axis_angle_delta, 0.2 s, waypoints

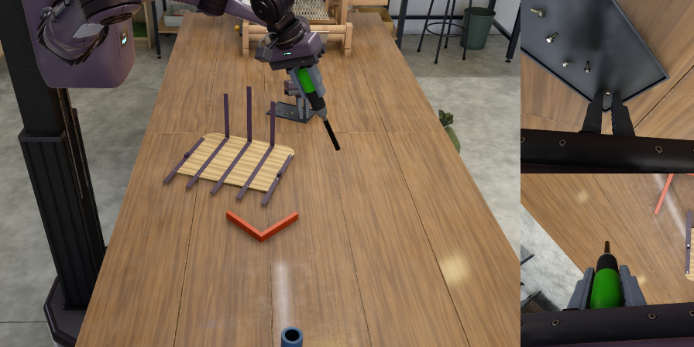R 582 -271 1146, 42 0 -91, -79 50 -36, 30. L 618 302 777, 8 -29 -96, 96 29 -1, 11. Base. Camera 469 -1315 1655, 0 82 -57, 100 0 0

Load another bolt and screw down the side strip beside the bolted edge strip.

right position: 0.0 0.0 0.1; rotation: 0.15 -0.99 0.05 0.1; gripper: 0.0
left position: 0.1 0.0 -0.2; gripper: 2.2
base: 0.0 0.0 0.0
